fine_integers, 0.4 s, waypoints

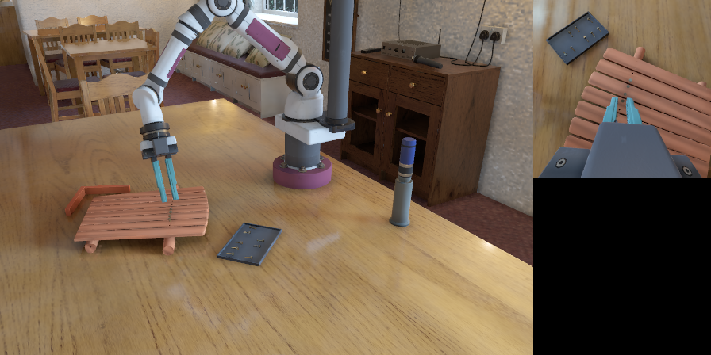R 412 63 67, 2 47 -88, 100 -9 -3, 15. Camera 664 1038 550, -43 -81 -41, -88 47 -1
41214,6346,6679,-20353,-18498,-4847,1507

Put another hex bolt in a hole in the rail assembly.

38693,12226,7679,-20892,-22361,-2354,1019
